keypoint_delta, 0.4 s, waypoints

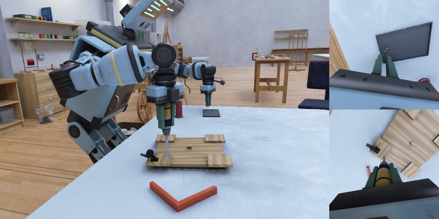R -5 227 731, -1 100 1, 74 0 67, 30. L 250 342 1457, 1 100 1, -56 1 -83, 12. Base. Camera 385, -1 24 97, 100 4 0

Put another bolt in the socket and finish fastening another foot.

R500503501521501520478501481 L500501500500499501500499501 B500500500
